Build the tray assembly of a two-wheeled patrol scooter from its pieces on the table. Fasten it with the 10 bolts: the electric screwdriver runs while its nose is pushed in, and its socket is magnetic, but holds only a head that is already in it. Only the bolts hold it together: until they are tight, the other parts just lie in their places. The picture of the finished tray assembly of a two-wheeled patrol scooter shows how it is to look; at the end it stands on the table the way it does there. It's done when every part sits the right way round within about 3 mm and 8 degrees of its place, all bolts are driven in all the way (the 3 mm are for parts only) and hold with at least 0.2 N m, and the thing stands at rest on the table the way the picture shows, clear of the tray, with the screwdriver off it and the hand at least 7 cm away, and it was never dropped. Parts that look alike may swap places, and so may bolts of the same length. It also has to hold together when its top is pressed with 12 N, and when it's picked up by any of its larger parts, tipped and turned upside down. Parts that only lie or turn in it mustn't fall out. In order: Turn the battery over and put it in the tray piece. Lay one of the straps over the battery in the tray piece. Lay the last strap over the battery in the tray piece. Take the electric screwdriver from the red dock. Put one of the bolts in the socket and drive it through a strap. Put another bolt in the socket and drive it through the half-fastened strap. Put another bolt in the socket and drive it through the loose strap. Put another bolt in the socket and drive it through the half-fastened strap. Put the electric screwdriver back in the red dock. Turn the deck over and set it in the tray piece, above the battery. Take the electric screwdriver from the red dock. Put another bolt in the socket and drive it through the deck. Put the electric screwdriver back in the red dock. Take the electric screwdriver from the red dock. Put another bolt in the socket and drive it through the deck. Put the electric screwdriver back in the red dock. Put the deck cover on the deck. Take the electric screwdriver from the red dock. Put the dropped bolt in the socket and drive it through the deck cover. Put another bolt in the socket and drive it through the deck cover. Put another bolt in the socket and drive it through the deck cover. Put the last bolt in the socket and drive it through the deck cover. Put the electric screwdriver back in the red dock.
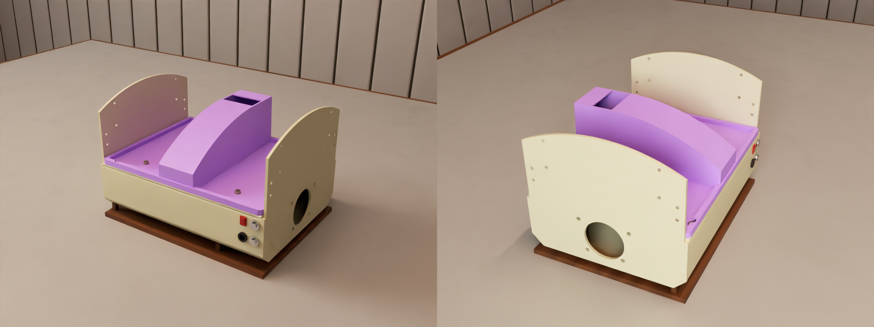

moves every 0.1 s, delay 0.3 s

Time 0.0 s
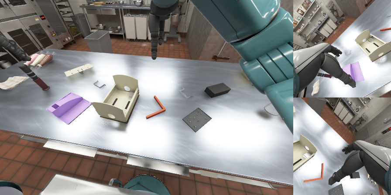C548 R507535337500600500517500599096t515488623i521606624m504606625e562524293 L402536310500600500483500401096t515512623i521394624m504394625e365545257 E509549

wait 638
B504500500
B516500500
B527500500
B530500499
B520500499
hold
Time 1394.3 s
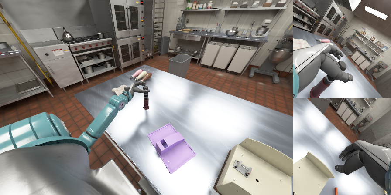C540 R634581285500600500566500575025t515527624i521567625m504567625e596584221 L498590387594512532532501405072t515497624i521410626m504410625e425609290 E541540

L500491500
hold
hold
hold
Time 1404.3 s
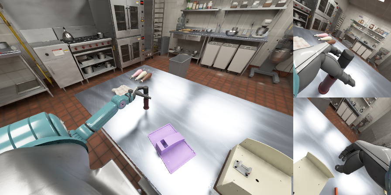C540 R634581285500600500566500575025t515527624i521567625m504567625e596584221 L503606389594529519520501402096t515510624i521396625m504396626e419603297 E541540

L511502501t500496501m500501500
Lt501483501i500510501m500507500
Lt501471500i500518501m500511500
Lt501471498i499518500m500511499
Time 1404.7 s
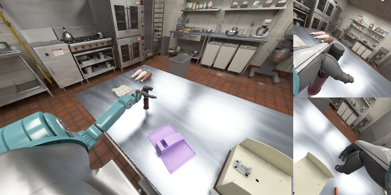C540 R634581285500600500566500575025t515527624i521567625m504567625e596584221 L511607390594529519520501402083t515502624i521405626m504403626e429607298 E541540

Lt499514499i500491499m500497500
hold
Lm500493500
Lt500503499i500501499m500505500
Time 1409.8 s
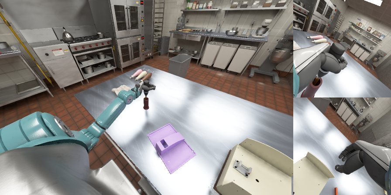C540 R634581285500600500566500575025t515527624i521567625m504567625e596584221 L512594390595525520520504402000t515456621i521451625m504458623e431606301 E541540

L501455499
L499458499
L498465500
L499474501e499488515
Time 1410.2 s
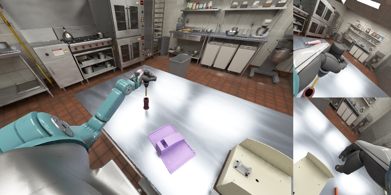C540 R634581285500600500566500575025t515527624i521567625m504567625e596584221 L513575390595525520520504402000t514456622i521451625m504457623e432603307 E541540

L500486501i497529482
L500494500
hold
hold
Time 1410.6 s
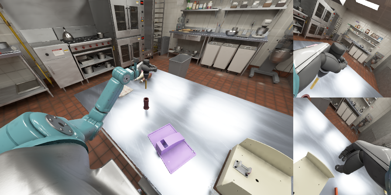C540 R634581285500600500566500575025t515527624i521567625m504567625e596584221 L512561390595525520520504402000t514456622i521451625m504457623e434598315 E541540

hold
hold
hold
hold
Lt508469483
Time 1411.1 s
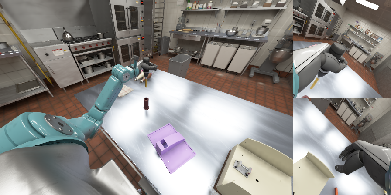C540 R634581285500600500566500575025t515527624i521567625m504567625e596584221 L512559390595525520520504402000t514456622i521451625m504457623e434597316 E541540

hold
hold
hold
Li497530481
hold
hold
hold
hold
hold
hold
hold
hold
hold
hold
hold
hold
Lt509469483
hold
hold
Li497531480
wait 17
L500500500t510469483
R500501500 Li497532479
Re496496496 L500501500e498495495
R500501500e494492493 Le497490492
Re493490492 Le497488490
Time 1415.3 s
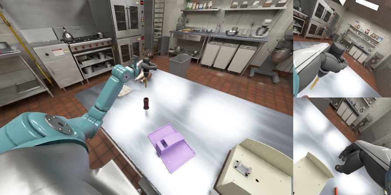C540 R634581285500600500566500575025t515527624i521567625m504567625e596584221 L512559390595525520520504402000t515456622i521451625m504458623e434597316 E541540

Re492491492 Le498488490
R500501500e492489492 L500500500e498487490
Re493489493 Le498487491
R500500499e494491494 Le498489492
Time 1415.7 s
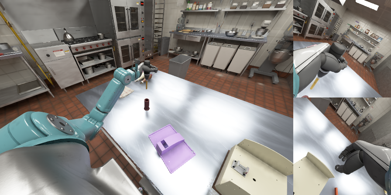C540 R635586286500600500566500575025t515527624i521567625m504567625e596586221 L514564392595525520520504402000t515456622i521451625m504458622e434599315 E541540

R500499500 L500499500
Re498495497 L500498500e499494497
L500499500
hold
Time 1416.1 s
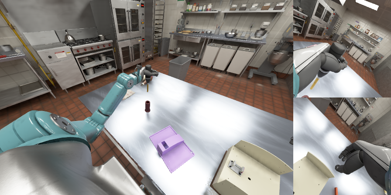C540 R637593288500600500566500575025t515527624i521567625m504567625e595588220 L515572394595525520520504402000t515456622i521451625m504458622e435601312 E541540

hold
Lt510469483
hold
hold
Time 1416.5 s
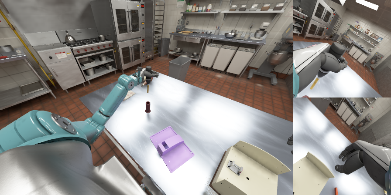C540 R637595289500600500566500575025t515527624i521567625m504567625e594589219 L516573394595525520520504402000t515456622i521451625m504458622e436601312 E541540

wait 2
Rt500495501i500506501m501496498
Rt500484503i498518503m501484486
Rt500471501i496530500m501479469
Rt500468498i495530497m502483459
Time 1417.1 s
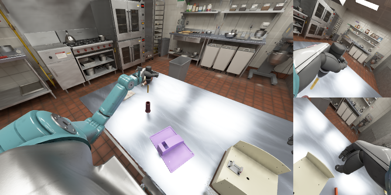C540 R637595289500600500566500575026t515527624i521567625m504567625e594589219 L516573394595525520520504402000t515456622i521451625m504458622e435601312 E541540

Rt500477496i496520496m501493466
Rm501498484
Rm500499494
Rm500500497 Li497533478
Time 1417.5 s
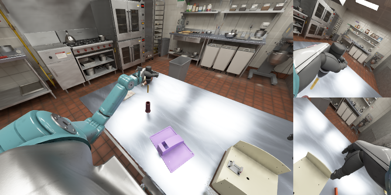C540 R637595289500600500566500575062t515495625i516601625m506544587e594589219 L516573394595525520520504402000t515456622i521451625m504458622e435601312 E541540

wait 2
Lt511469483 E498500
E487500
E465500
E437500
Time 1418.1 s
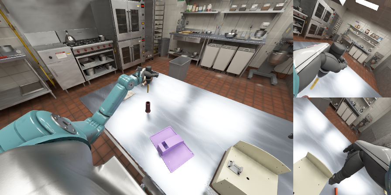C540 R637595289500600500566500575071t515488623i515605624m506544575e594589219 L516573394595525520520504402000t515456622i521452625m504458622e435601312 E541540

E408501
E382501
E361501
E346501
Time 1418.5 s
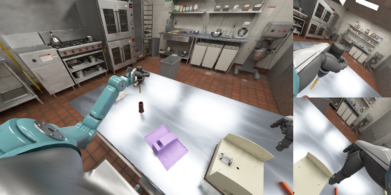C540 R628595306500600500556500583071t515488623i515605624m506544575e595589231 L495573395591525532532504405000t515456622i521451625m504458622e426601303 E533540

E338502
E338502
E345502
E359501
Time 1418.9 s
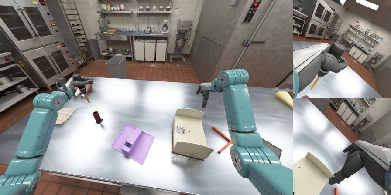C540 R567595364500600500503500600071t515488623i515605624m506544575e579589283 L406573367560525576578504438000t515456622i521451625m504458622e397601252 E501540

E379501
Lt511470483 E405501
E436501
hold
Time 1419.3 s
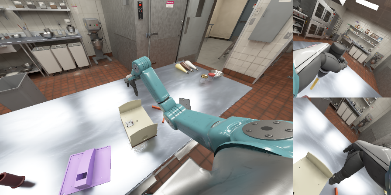C541 R465594377500600500438500579071t515488623i515605624m506544575e526589322 L339573276497525597600504502000t515456622i521451625m504458622e406601182 E461541

hold
hold
hold
hold
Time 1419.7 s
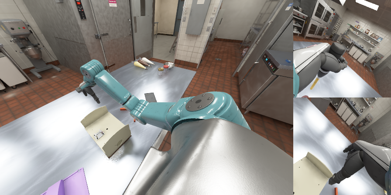C541 R418594357500600500415500553071t515488623i515605624m506544575e493589326 L333573220465525590593504535000t515456622i521451625m504458622e427601154 E442541

hold
Li497533477
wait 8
Li497533477
Lt512470483
hold
hold
hold
hold
hold
Li497534477
R502501501500501500500
R510503507499507501500
R521505514498514503500
R531508522498520504500
R538509527497525505500
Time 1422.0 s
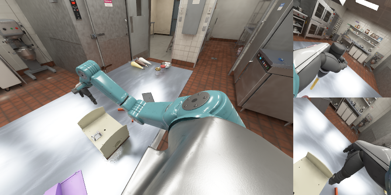C541 R416594356500600500415500552071t515488623i515605624m506544575e492589326 L333573218463525590593504537000t515457623i521451625m504459622e428601153 E441541

R542509530497527505500
R542509529497527505500
R542511528497528505500
R542513527497528505500
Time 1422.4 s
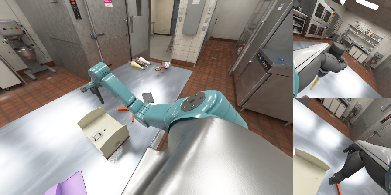C541 R428597364494600498433497574071t515488623i515605624m506544575e500594326 L333573218464525590593504537000t515457623i521451625m504459622e428601153 E441541

R542514526497528505500
R541515525498528505500t500509502i500497501
R539517524500528505500t501515502i500492502
R538520524502527505500t501515498i500489501
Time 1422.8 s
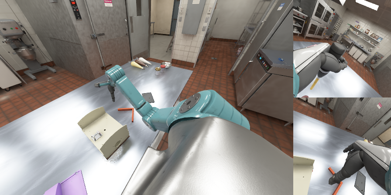C541 R446602376484599497468497595071t515488623i515605624m506544575e509600324 L333573218464525590593504537000t515457623i521451625m504459622e428601153 E441541

R538522524503527505500t500512493i500488499 Lt511470483
R538523524504528505500t500511487i500489494 Lm501508495
R537525525504528505500t500510485i500488486
R536526526504528505500t501511489i501488484
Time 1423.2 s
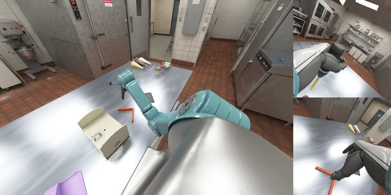C541 R463609387476597505510497600054t515502624i515597626m506544575e516605319 L333573218463525590593504537000t515457623i521451625m504459622e428601153 E441541

R535527525505528505500t501513494i501490489
R533527524505528505500t501509498i501490496
R533527523504527505500t501511499i501491499
R533526522504527505500t501507500i502488500e496497504
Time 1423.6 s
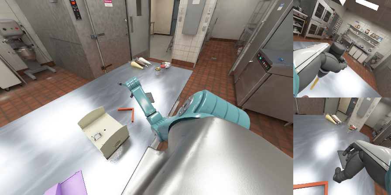C541 R477618397473595518545495589033t516514610i515581615m506544575e519608314 L333573218463525590593504537000t515457623i521451625m505459622e428601153 E441541

R534526522504528505500i502489500
R533525522504528505500t501503500i501495500
R529525521504525504500t500503500
R523524518504520503500t500501498i501493497m500500499
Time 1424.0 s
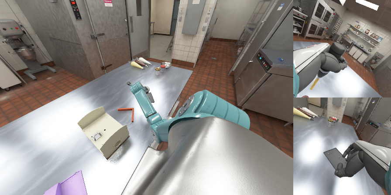C541 R494631409478591536580496560012t517529606i517567608m506544574e517608314 L333573218463525590593504537000t515457623i521452625m505459622e428601153 E441541

R514521511502512502500t501509494i503485492m500500497
R505518503t502517489i504480487m500500497
R501510500t502516492i501487492m500500497
Rt499496504i497510505m500500502
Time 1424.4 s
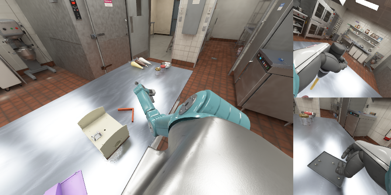C541 R507642418488587548596499527004t518533606i519560608m506544574e514604320 L333573218463525590593504537000t515457623i521452625m505459622e428601153 E441541

R500500500m500500503
Ri498508504m500500502
Rt500497502m500500501
hold
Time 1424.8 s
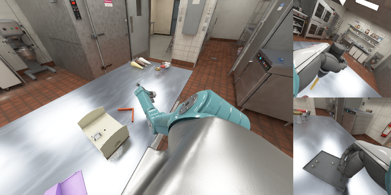C541 R508646419489587549597500523000t518540603i520551604m506544571e514604321 L333573218463525590593504537000t515457623i521452625m505459622e428601153 E441541

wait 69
Lt510470484
hold
hold
hold
hold
hold
R500501502500501500500
R498505508500503501500
R495509513500505501500
R494512513500505500500
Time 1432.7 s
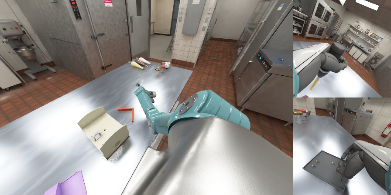C541 R508646419489587549597499524002t517534606i518559608m506543574e514604321 L333573218463525590593504537000t515457623i521452625m505459622e428601153 E441541

R496513510501504500500
R498513505
R500512502500501500500
hold
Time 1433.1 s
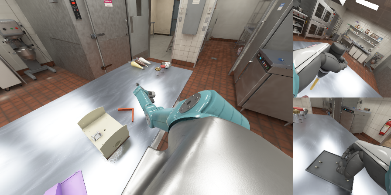C541 R507650424491587549598500518002t517534606i518559608m506543574e510598327 L333573218463525590593504537000t515457623i521452625m505459622e428601153 E441541

hold
hold
hold
R500501500
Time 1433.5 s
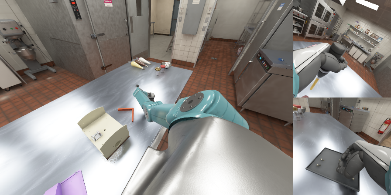C541 R506655425492586550599500516002t517534606i518559608m506543574e509594331 L333573218463525590593504537000t515457623i521452625m505459622e428601153 E441541

hold
hold
R500501500
R500502500
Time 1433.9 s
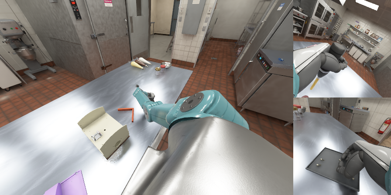C541 R506655425492586550599500516002t517534606i518559608m506543574e509594331 L333573218463525590593504537000t515457623i521452625m505459622e428601153 E441541

R500503500
R500504500
R500504501
R500500500
hold
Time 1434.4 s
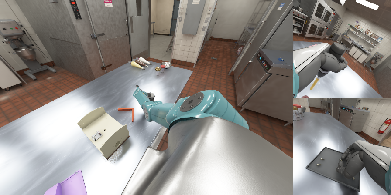C541 R506656425492586550599500516002t517534606i518559608m506543574e509593332 L333573218463525590593504537000t515457623i521452625m505459622e428601153 E441541

hold
hold
hold
hold
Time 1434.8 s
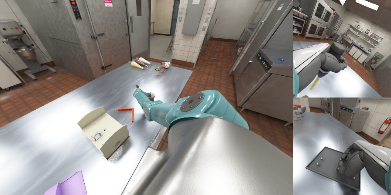C541 R506656425492586550599500516002t518535606i518559608m506543574e509593332 L333573218463525590593504537000t515457623i521452625m505459622e428601153 E441541

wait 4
R500501500
R500502500
Rt500499500
hold
Ri500501500
hold
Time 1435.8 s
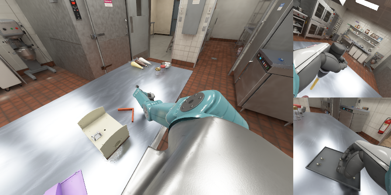C541 R506656425492586550599500516002t518534606i518559607m506543574e509593332 L333573218463525590593504537000t515457623i521452625m505459622e428601153 E441541

hold
Rt500499501
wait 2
R501502500t500502500i500498500m500500499
R501503500t500503499i500497499m500500497
hold
Rt500503499m500500497
R500503499i500499500m500500497
Rm500500497
R500503499i500499500m500500497
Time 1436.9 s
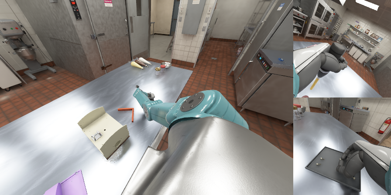C541 R506656425492586550599500516000t518537605i519557606m506544571e509593333 L333573218463525590593504537000t515457623i521452625m505459622e428601153 E441541

R499504499m500500497
Rt499501500m500500497
Ri500499501m500501498
Rm500501498
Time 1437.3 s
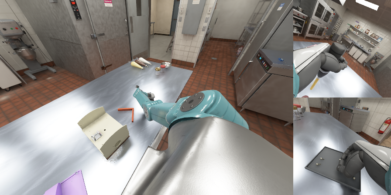C541 R506656425492586550599500516000t519539604i519556606m506544568e509593333 L333573218463525590593504537000t515457623i521452625m505459622e428601153 E441541

hold
Rt500501501
R500504499i500499500
hold
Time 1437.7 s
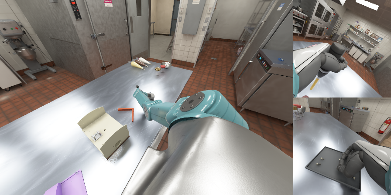C541 R506656425492586550599500515000t518539604i519555606m506545565e509592333 L333573218463525590593504537000t515457623i521452625m505459622e428601153 E441541

hold
Rt499501500
hold
Li496534476
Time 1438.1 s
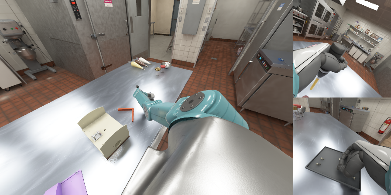C541 R506656425492586550599500516000t519540604i519554606m506545564e509592333 L333573218463525590593504537000t515457623i521452625m505459622e428601153 E441541

hold
hold
hold
R500503499499499500500
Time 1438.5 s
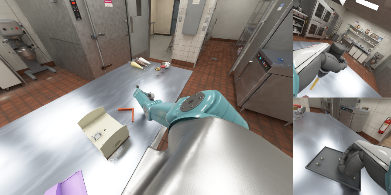C541 R506656425492586550599500516000t519540604i519554606m506545564e509592333 L333573218463525590593504537000t515457623i521452625m505459622e428601153 E441541

hold
R500502499499500500500
R500501499
R500500500
R500498500
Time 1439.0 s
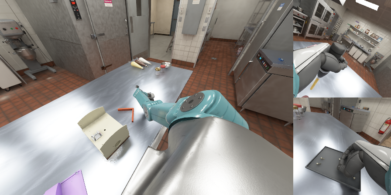C541 R506656425492587550599500516000t519540604i519554606m506545564e509593332 L333573218463525590593504537000t515457623i521452625m505459622e428601153 E441541

R500495501t500501500i500498500
R500492501
R500491500
R500493499t500502499
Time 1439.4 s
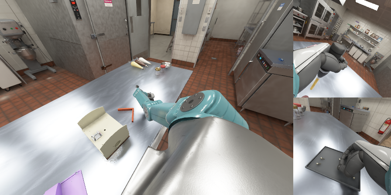C541 R506656425492587549599500516000t518541605i519554606m506545564e509593332 L333573218463525590593504537000t515457623i521452625m505459622e428601153 E441541

hold
hold
hold
Ri500498499
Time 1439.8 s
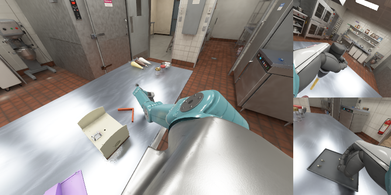C541 R506653425492587549599500516000t518540605i519554607m506545564e509594331 L333573218463525590593504537000t515457623i521452625m505459622e428601153 E441541

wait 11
Rt501502500
hold
hold
hold
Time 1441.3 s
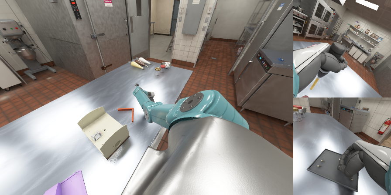C541 R506652425492587549599500516000t518540605i519554607m506545564e509594331 L333573218463525590593504537000t515457623i521452624m505459622e428601153 E441541

Rt500502499
hold
Lt511469483
hold
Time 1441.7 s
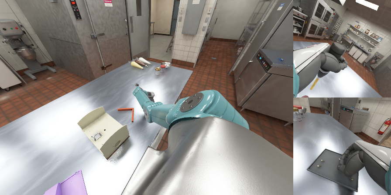C541 R506652425492587549599500516000t518541606i519554607m506545564e509594331 L333573218463525590593504537000t515457623i521452624m505459622e428601153 E441541

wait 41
R500493500
R500481501
R498469496501497501500
R496461488503493502500
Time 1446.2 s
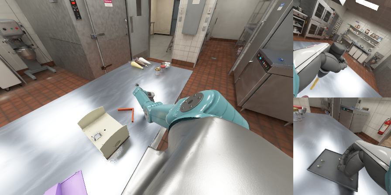C541 R506652425492587549599500516000t518541606i519554607m506545564e509594331 L333573218463525590593504537000t515457623i521452625m505459622e428601153 E441541

R494459480505489503500
R491459474507484504500e518527465
R490458472509482504500
R490457473509481504500e524518474
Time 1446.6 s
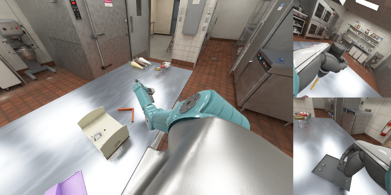C541 R504638422487585551597501523000t518541606i519554607m506545564e511600325 L333573218463525590593504537000t515457623i521452625m505459622e428601153 E441541

R489458473509481504500e533513482
R488461470509480505500
R489464468508480506500e529508482
R488467468507481506500
